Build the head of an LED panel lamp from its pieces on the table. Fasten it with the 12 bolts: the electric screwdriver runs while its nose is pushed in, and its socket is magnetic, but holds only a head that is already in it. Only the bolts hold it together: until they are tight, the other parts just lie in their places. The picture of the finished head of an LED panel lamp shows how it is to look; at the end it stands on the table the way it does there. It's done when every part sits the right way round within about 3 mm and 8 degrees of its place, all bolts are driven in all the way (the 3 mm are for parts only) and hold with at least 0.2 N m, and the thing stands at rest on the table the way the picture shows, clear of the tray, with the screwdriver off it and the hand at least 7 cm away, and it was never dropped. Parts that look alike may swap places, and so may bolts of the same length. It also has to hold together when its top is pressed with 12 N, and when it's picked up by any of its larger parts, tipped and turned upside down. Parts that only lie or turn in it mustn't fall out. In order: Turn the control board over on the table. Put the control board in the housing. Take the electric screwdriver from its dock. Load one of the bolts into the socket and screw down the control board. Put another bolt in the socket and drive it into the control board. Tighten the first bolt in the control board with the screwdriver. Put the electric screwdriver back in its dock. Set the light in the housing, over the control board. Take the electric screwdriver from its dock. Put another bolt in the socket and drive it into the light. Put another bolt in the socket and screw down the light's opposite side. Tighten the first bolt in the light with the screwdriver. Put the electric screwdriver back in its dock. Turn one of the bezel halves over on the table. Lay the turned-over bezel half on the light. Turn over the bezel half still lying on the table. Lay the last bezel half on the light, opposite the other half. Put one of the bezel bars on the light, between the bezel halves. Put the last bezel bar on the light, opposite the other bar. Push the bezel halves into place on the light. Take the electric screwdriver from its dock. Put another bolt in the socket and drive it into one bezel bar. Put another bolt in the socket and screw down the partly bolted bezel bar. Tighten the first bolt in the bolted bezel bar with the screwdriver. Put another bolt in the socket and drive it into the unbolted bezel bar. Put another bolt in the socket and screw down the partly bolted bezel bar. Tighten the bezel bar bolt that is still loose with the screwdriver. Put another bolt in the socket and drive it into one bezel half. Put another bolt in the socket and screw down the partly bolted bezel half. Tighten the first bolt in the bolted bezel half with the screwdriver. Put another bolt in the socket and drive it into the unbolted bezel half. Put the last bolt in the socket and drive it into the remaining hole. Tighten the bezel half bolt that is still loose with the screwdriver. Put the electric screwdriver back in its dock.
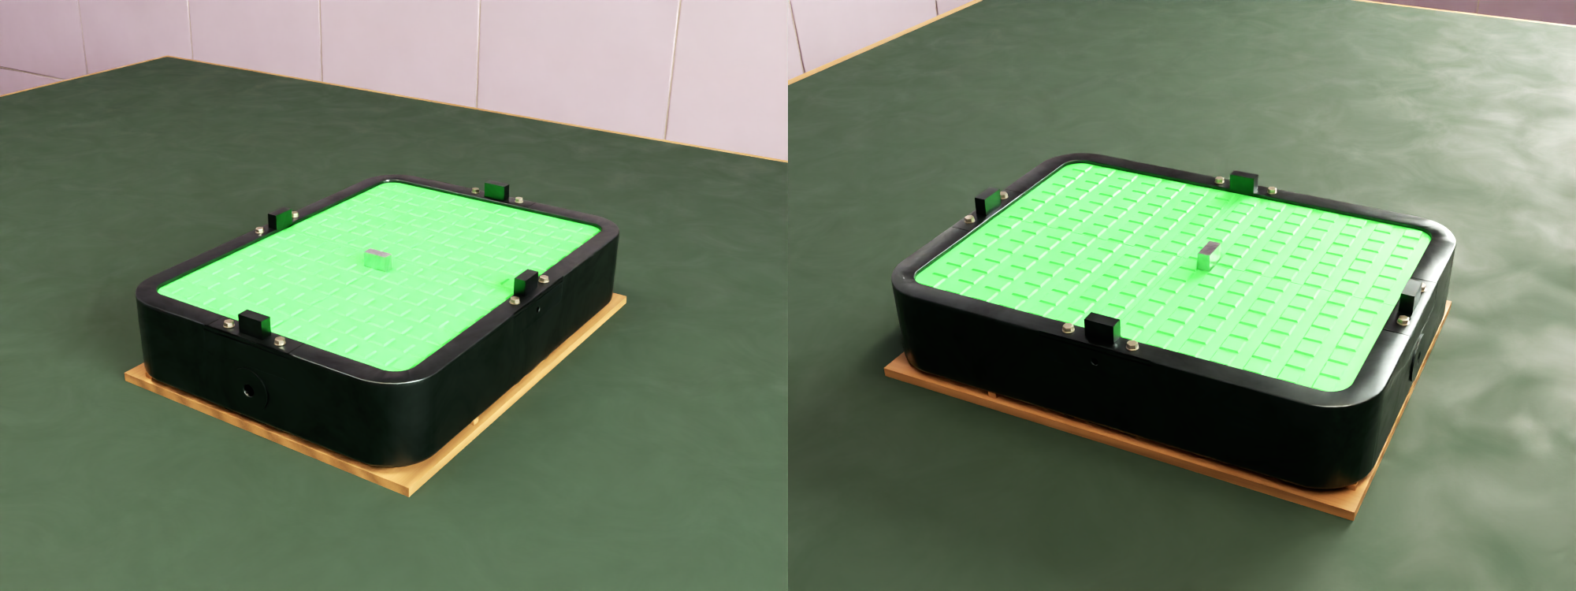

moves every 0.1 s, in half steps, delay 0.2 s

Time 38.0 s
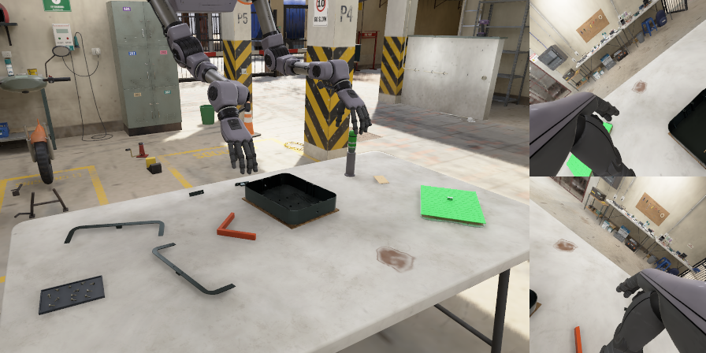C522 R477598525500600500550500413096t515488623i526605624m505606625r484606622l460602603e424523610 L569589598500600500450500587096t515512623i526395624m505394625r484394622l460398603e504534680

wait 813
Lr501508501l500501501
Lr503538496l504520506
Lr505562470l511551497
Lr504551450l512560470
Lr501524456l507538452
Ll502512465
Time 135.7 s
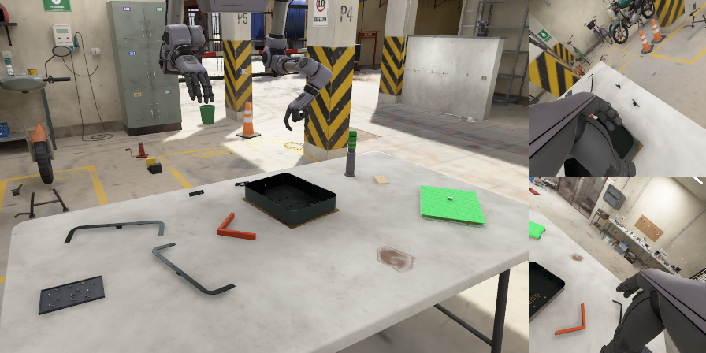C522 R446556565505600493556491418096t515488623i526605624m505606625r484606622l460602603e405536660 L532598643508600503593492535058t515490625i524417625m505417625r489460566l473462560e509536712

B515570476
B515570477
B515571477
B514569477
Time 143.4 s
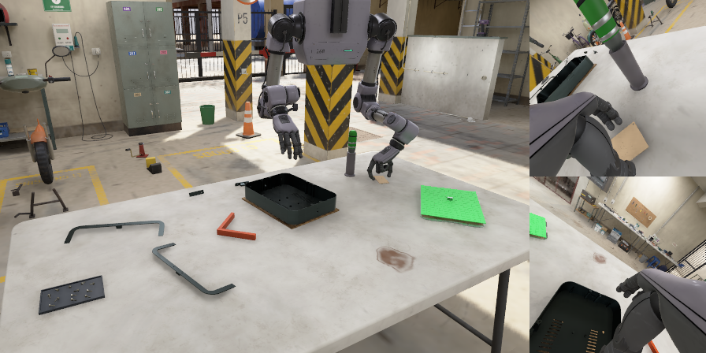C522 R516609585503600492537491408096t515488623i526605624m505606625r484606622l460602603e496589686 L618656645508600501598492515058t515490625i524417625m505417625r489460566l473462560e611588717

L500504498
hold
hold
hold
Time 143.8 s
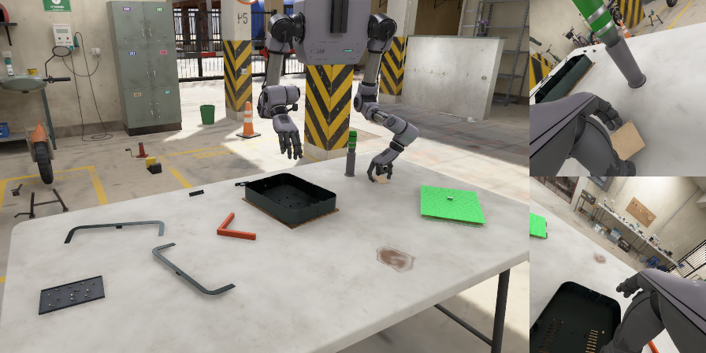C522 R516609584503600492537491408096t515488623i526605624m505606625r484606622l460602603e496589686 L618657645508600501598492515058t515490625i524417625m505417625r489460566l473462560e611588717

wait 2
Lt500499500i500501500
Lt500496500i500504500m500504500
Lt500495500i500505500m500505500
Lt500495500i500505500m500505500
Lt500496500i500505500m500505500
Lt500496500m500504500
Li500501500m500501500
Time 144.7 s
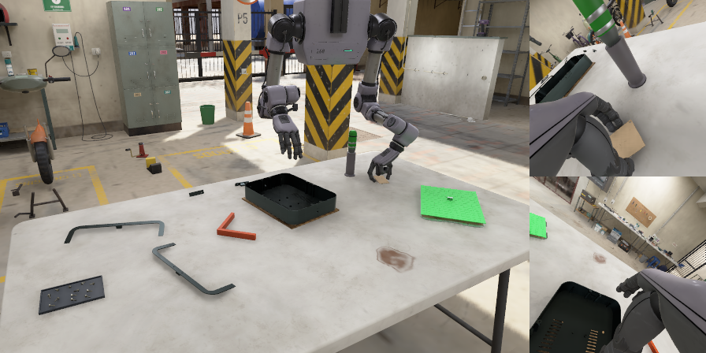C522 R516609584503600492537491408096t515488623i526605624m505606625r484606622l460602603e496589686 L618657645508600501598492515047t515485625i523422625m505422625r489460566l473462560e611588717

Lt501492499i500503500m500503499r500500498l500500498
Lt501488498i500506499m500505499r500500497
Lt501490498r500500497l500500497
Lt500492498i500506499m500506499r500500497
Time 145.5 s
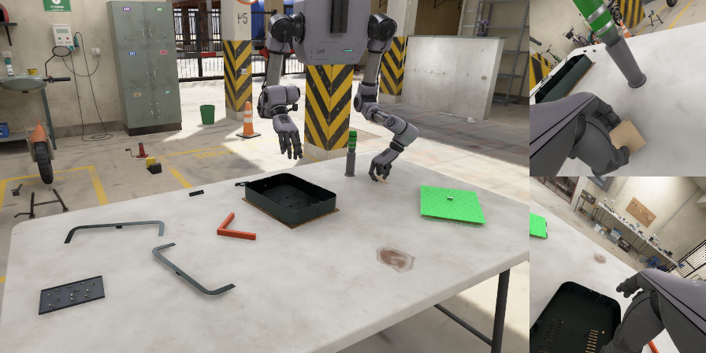C522 R516609584503600492537491408096t515488623i526605624m505606625r484606622l460602603e496589686 L618657645508600501598492515021t516469622i522433624m505433624r489460561l473462556e611588717

Lt500501501i500501501m500501501l500499498
Lt500501500i500501500m500501500r500499499
Lt500499500i500502500m500502500r500499501
Lt500497500i500503500m500503500
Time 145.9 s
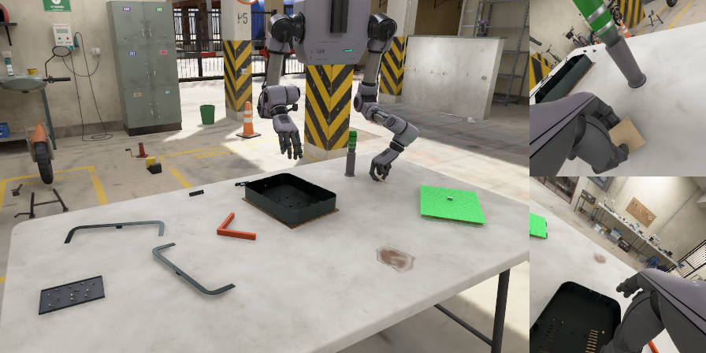C522 R516609584503600492537491408096t515488623i526605624m505606625r484606622l460602603e496589686 L618657645508600501598492515017t516468623i522435625m505435624r488459558l473462553e611588717

Lt500496500l500499500
Lt500498500
Lt500497500i500503500m500503500
Lt500496499i500503499
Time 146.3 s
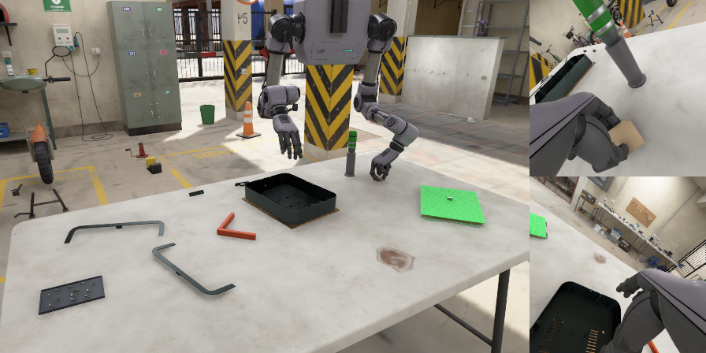C522 R516609584503600492537491408096t515488623i526605624m505606625r484606622l460602603e496589686 L618657645508600501598492515012t516465623i522438625m505438624r488458559l472461553e611588717

Lt500494498i500504499m500504499r500500499
Lt500493498i500505499m500504499r500500498l500500499
hold
Lr500499498l500499498
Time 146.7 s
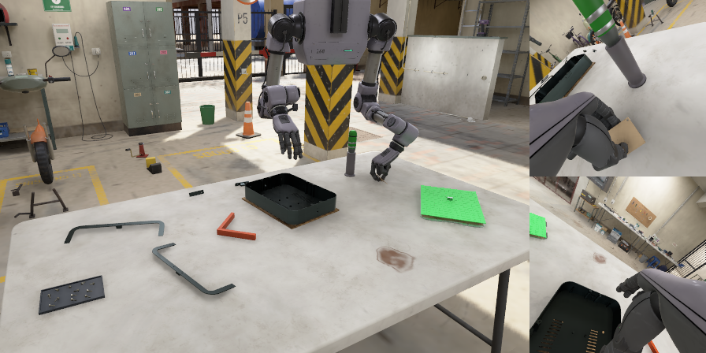C522 R516609584503600492537491408096t515488623i526605624m505606625r484606622l460602603e496589686 L618657645508600501598492515008t516463623i522440625m505441624r488458558l472460553e611588717

Lt501494498m500503499
hold
Li500503499
Lm500503499
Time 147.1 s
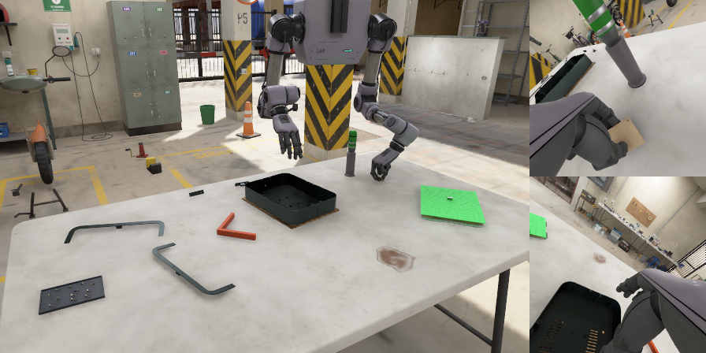C522 R516609584503600492537491408096t515488623i526605624m505606625r484606622l460602603e496589686 L618657645508600501598492515006t516463623i521441625m505442624r488457556l472460551e611588717

hold
Lt500494499
hold
Li500503499m500503499
Lt501493498i500504499m500504499
hold
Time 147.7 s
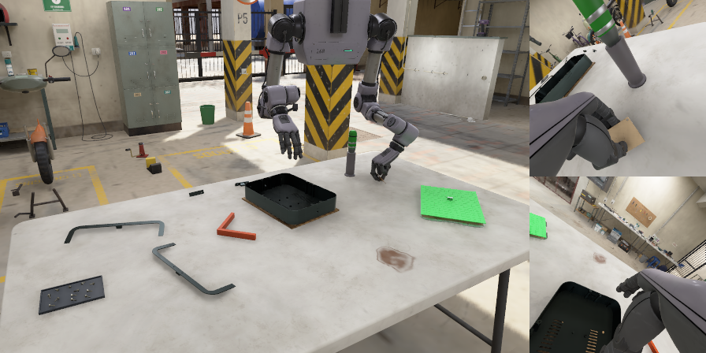C522 R516609584503600492537491408096t515488623i526605624m505606625r484606622l460602603e496589686 L618657645508600501598492515006t515462623i521442625m505442624r488457556l472460551e611588717

hold
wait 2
L500498500
L500494500
L500488500m500504498
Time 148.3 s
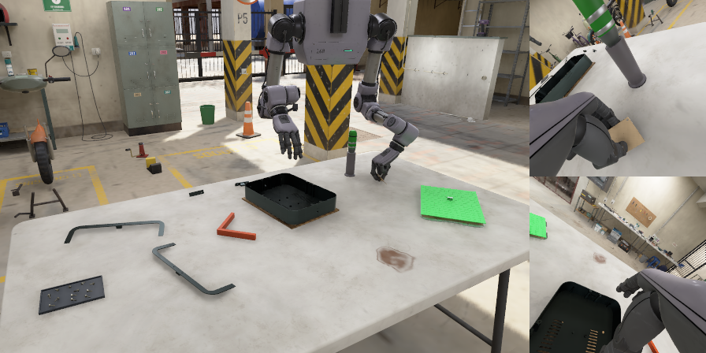C522 R516609584503600492537491408096t515488623i526605624m505606625r484606622l460602603e496589686 L618657645508600501598492515005t516462623i521442625m505442625r488457556l472460551e611588717

L502484500499500504500t500493498
L502484500498500508500
L504486501497500514500
L504488501497500522500i500503499m500503499
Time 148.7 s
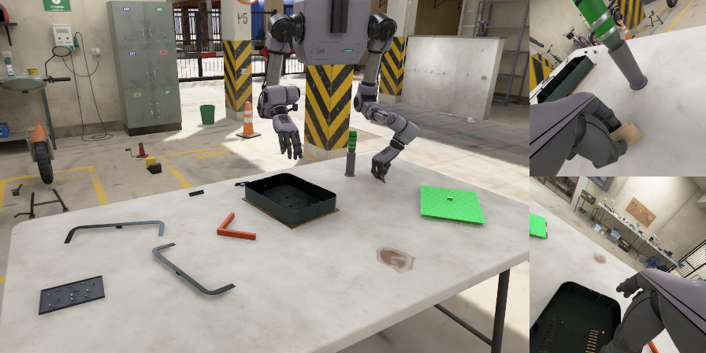C522 R516609584503600492537491408096t515488623i526605624m505606625r484606622l460602603e496589686 L618654645506600500599494515002t516460623i521444624m505444624r488457556l472460551e613588718

L506492501495500528500
L506496499494500534500
L506498501495500538500m500504499
L508498500494500540500t500494498i500502500
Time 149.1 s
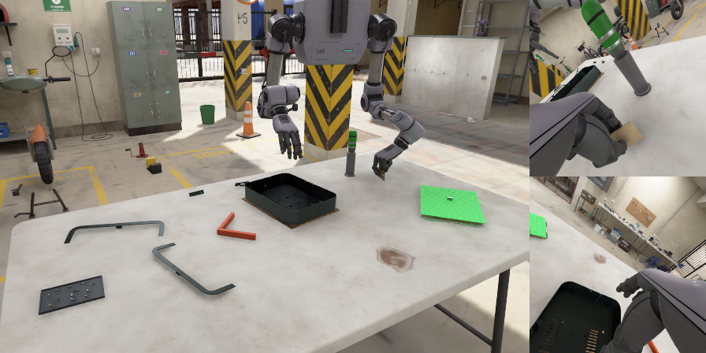C522 R516609584503600492537491408096t515488623i526605624m505606625r484606622l460602603e496589686 L618652645490599498598510515002t516460623i521444624m505444624r488457556l472460551e626587720

L508498500492500539500
L508498502493500537500i500503499
L508498502495500538500t500493498i500503499m500504498
L506500501495500538500
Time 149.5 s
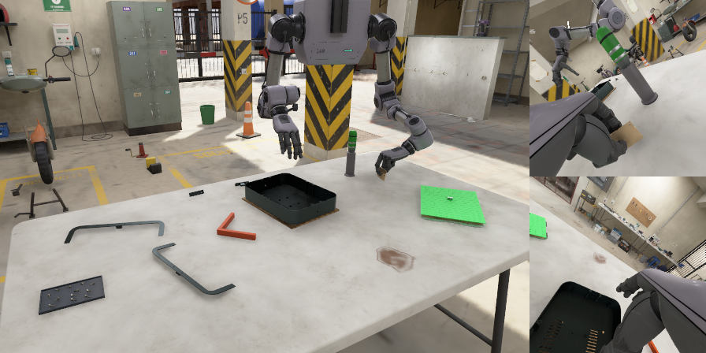C522 R516609584503600492537491408096t515488623i526605624m505606625r484606622l460602603e496589686 L618652645463593494592538514001t516460623i521444625m505444624r488457556l472460551e640585718

L506500499493500537500
L506502501493498535500
L508504502496500532500
L510508500496500524500
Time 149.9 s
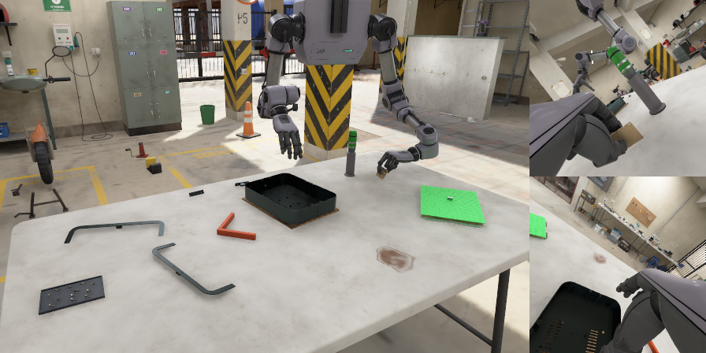C522 R516609584503600492537491408096t515488623i526605624m505606625r484606622l460602603e496589686 L619651645439579490578562512001t515460623i521444624m505444624r488457556l472460551e646585712

L511510498498500516500
L510512502500500508500
L512514503
L512516503
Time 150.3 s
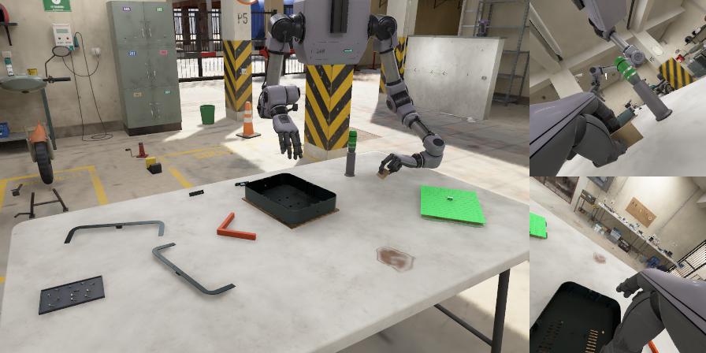C522 R516609584503600492537491408096t515488623i526605624m505606625r484606622l460602603e496589686 L620652645427568488567574511001t515460623i521444624m505444624r488457556l472460551e648585704

L510514500
L506508499
L502504500
hold
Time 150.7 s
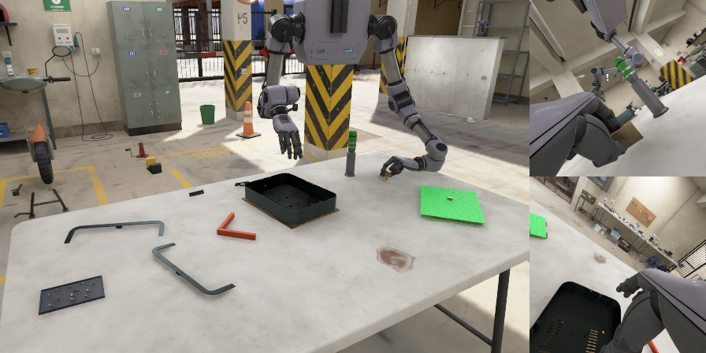C522 R516609584503600492537491408096t515488623i526605624m505606625r484606622l460602603e496589686 L623655645427567488566574511001t515460623i521444624m505444624r488457556l472460551e648585700

hold
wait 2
L500500500500500502500t500495499i500502500m500503499
Lt500498500i500501500m500501500
Lt500500499i500499500m500499500
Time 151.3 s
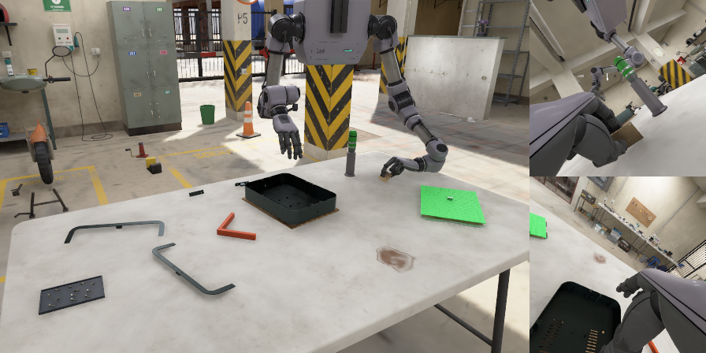C522 R516609584503600492537491408096t515488623i526605624m505606625r484606622l460602603e496589686 L623655646427567489567574511001t515460623i521444625m505444624r488457556l472460551e648585700

L500498500t500500499
Lt500498500i500501500m500501500
L503496503t500499500i500501500m500501500
L508494502t500502500i500498500m500498500
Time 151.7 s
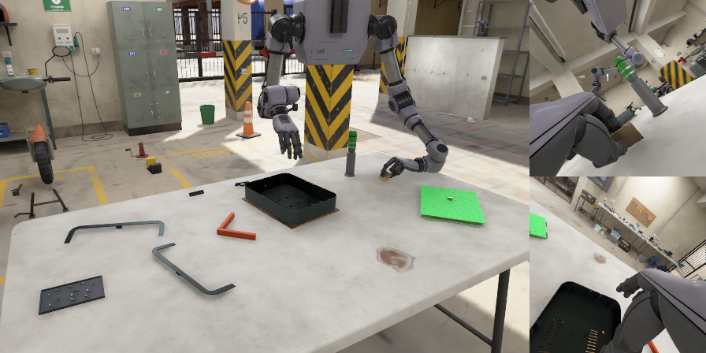C522 R516609584503600492537491408096t515488623i526605624m505606625r484606622l460602603e496589686 L623655645427567488566574511004t515462623i521443625m505443625r488457556l472460551e648585700

L514492503t500506500i501493500m500493500r500501501l500500501
L518490502t500503500i500497500m500498500r500501503l500501502
L519488505t500504500i500496500m500497500r500501503l500501503
L519484505t500506500i500495500m500496500r500501505l500501504
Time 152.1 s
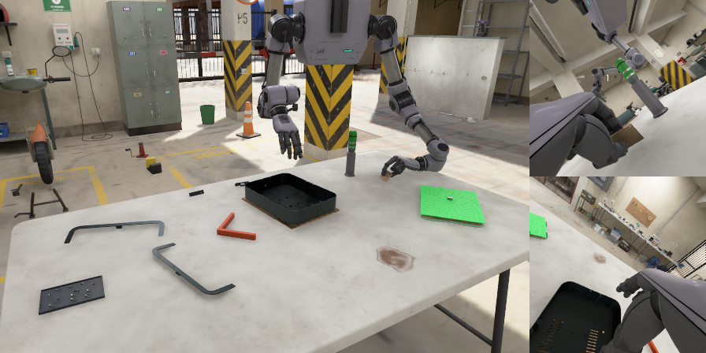C522 R516609584503600492537491408096t515488623i526605624m505606625r484606622l460602603e496589686 L625654646427567488566574511011t515465624i522440625m505439625r488458556l472460551e650584701

L516474502m500495500r500501505l500501504
L510468500t500504501r500501505l500501504
L506468501t500502501r500501504l500501503
L502472500i500499500l500501503
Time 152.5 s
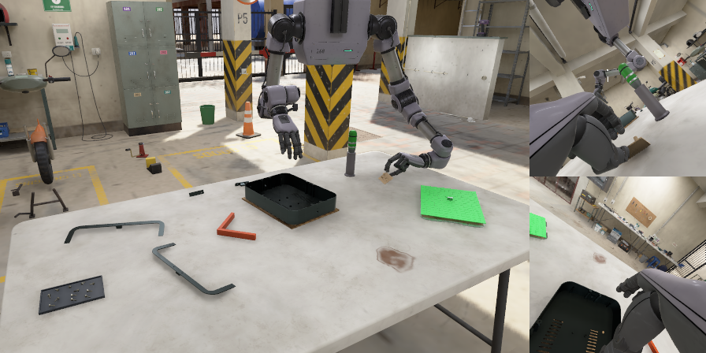C522 R516609584503600492537491408096t515488623i526605624m505606625r484606622l460602603e496589686 L628649646427567489566574511021t515471624i522435625m505435625r489459563l473461556e654583705

L500482500
hold
hold
hold
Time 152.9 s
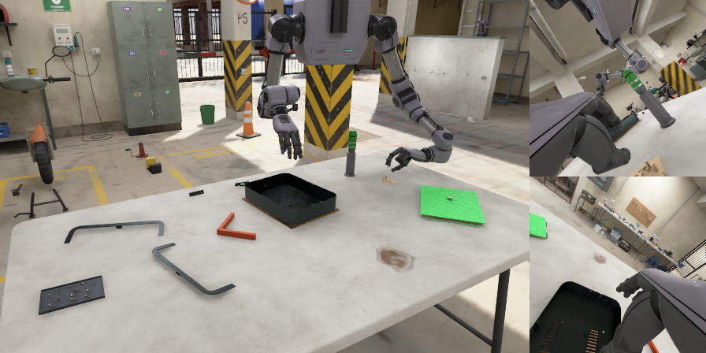C522 R516609584503600492537491408096t515488623i526605624m505606625r484606622l460602603e496589686 L629644647427567489566574511024t515473625i522434625m505434625r489460566l473462560e655581709

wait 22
Lt500501500i500498501
Lt500509502i501489503m500507496
Lt499523502i502475503m500521477
Lt500533499i503469499m500521460
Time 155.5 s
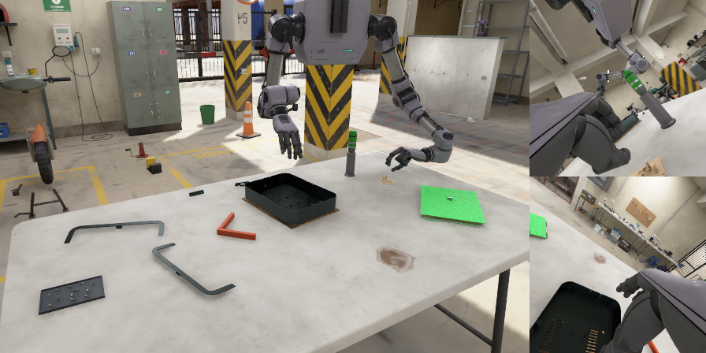C522 R516609584503600492537491408096t515488623i526605624m505606625r484606622l460602603e496589686 L629644647427567488566574511027t515475625i523429627m505436624r489460566l473462560e655582709

Lt500529496i502475496m500512460
Lm500501476
Lm500500490
Lm500500496
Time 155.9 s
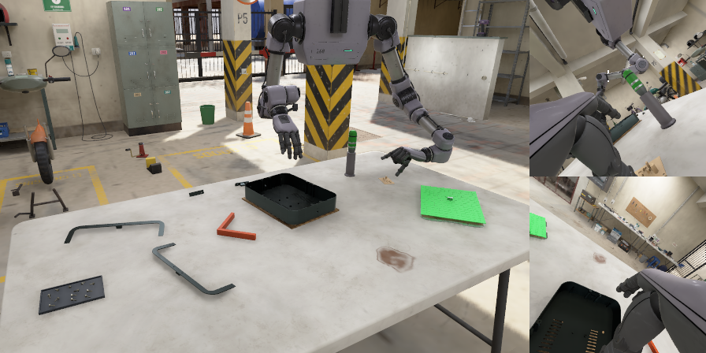C522 R516609584503600492537491408096t515488623i526605624m505606625r484606622l460602603e496589686 L629644647427567488566574511067t515509623i526397625m505457578r489460566l473462560e655582708

hold
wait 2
Lt501498501i500501500
L500500498500500498500t501490502i500504501
L500498498501500496500t500487502i499506501
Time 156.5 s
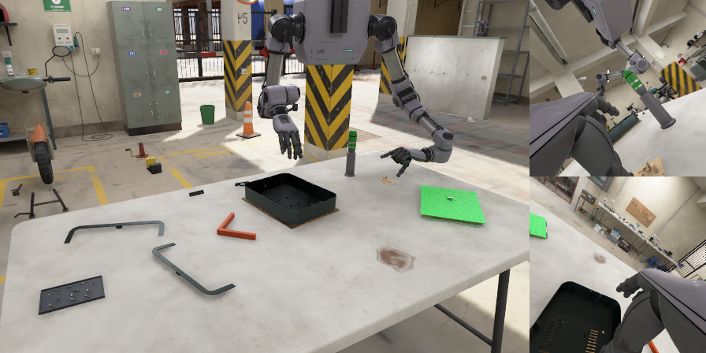C522 R516609584503600492537491408096t515488623i526605624m505606625r484606622l460602603e496589686 L629644647427567488566574511071t515512623i526395625m505457574r489460566l473462560e655582709

L503496497502500490500t500486499i500506500
L505494495506498485500t500489494i500505499
L506494493509498482500t500490489i500504498
L504492491510498476500t500491486i500505496
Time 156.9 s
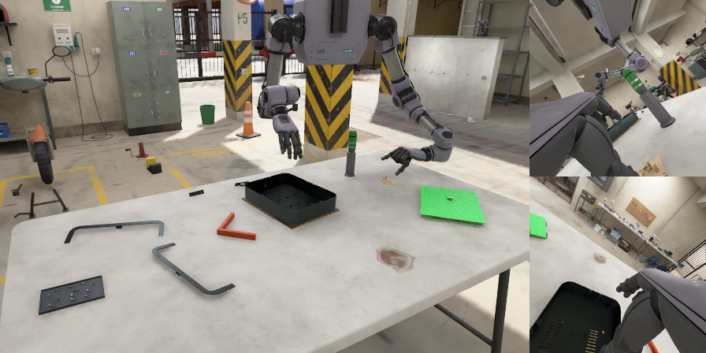C522 R516609584503600492537491408096t515488623i526605624m505606625r484606622l460602603e496589686 L629644646430571489570571512050t515496624i525406627m505457574r489460566l473462560e656581711

R498500500 L504492491509498473500t500491490i500507493
L504492493509498473500t500490495i499509489
L501496494509498473500t500491498i500509487
L497500497509498471500i499509491
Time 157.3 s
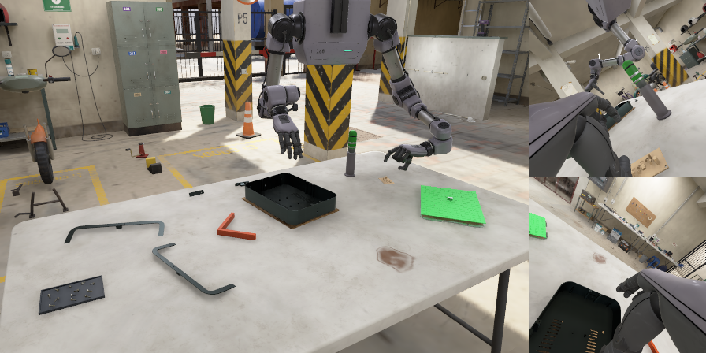C522 R516609584503600492537491408096t515488623i526605624m505606625r484606622l460602603e495589686 L631643644444583494581556517032t516483609i524415621m505457574r489460566l473462560e657579716

R502500500 L494504501507498471500t500497500i499509496
L493508502505500472500t500501500i500499500
L493514504505500472500t501494498i500504498m500500499r500500499l500500499
L487520509505498472500t501485495i499512494m500500497r500500497l500500497
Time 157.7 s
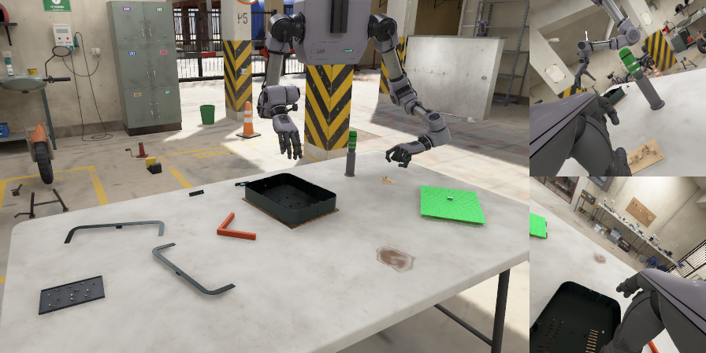C522 R516609585503600492537491408096t515488623i526605624m505606625r484606622l460602603e496589686 L631643644463593498591537521019t516476608i523427610m505457574r489460566l473462560e653580720

L482524514503498472500t501484495i499515494m500500497
L480528516501498471500t502483494i499515494m500500497r500500497l500500497
L482530516500498473500t501492498i500507499m500500497r500500497l500500498
L484530517501498478500t501491498i499507499m500500497l500500498
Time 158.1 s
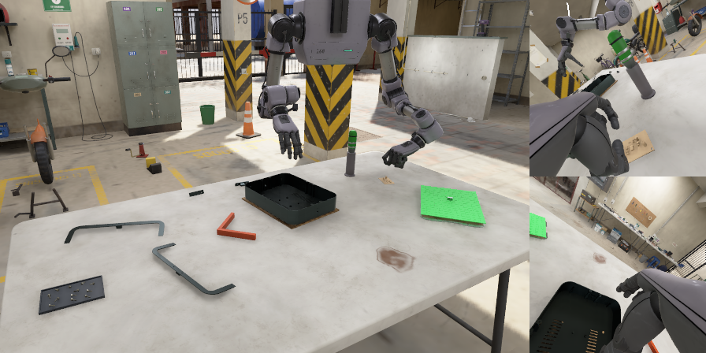C522 R516609585503600492537491408096t515488623i526605624m505606625r484606622l460602603e496589686 L629648647482598500596517523000t517462604i522439604m505457571r489460563l473462557e641584724

L487524513500498482500t501491497i499508498m500500497r500500497l500500498
L489520510499500485500t500494498i499509497m500500497l500499498
L492512506500500492500t498514505i500495504m500500506r500500506l500500505
Li500495504m500500506l500501505
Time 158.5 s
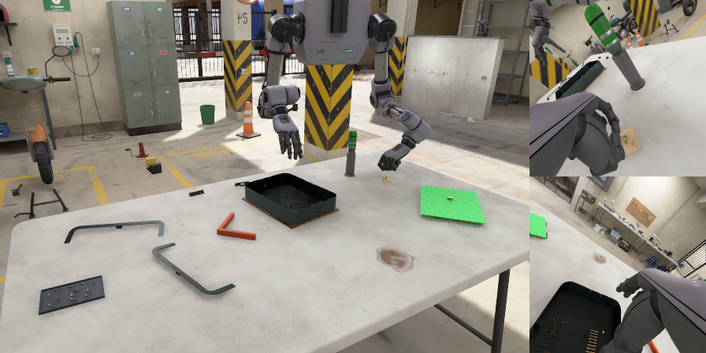C522 R516609585503600492537491408096t515488623i526605624m505606625r484606622l460602603e496589686 L627654650497600500597503524000t517454603i522444605m505457567r489460559l473462554e629585726

L500500500500500498500m500499506l500500505
hold
hold
Lm500500501
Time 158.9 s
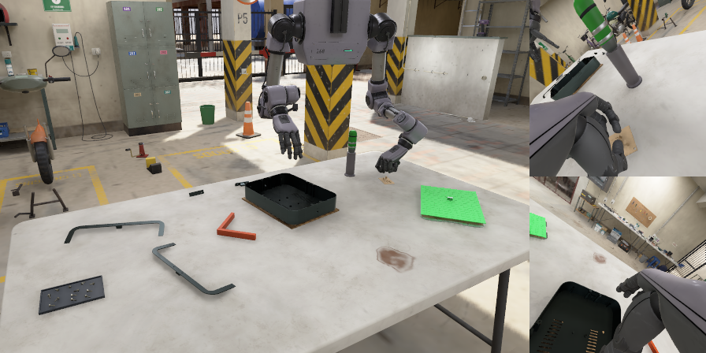C522 R516609585503600492537491408096t515488623i526605624m505606625r484606622l460602603e496589686 L626655650500600500597500524005t515468608i522440609m505456573r489460566l473462559e627586726

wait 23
L500506500
L498512500498500500500
L496516499
L496520499
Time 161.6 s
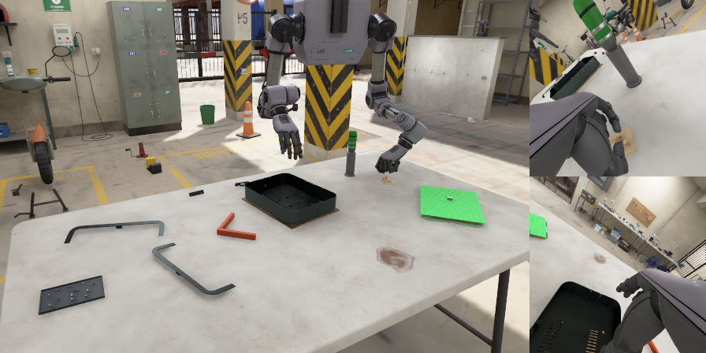C522 R516609585503600492537491408096t515488623i526605624m505606625r484606622l460602603e496589686 L626656650500600500597500524006t515469608i522440609m505456574r489460566l473462560e627586726

L498522500
L500520500
L501512502
hold
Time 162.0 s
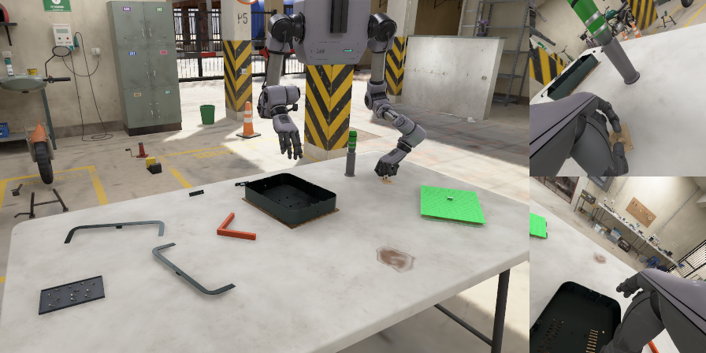C522 R516609584503600492537491408096t515488623i526605624m505606625r484606622l460602603e496589686 L626660650501600499597500524006t515469608i522440609m505456574r489460566l473462560e626586724

L500502500
hold
hold
hold
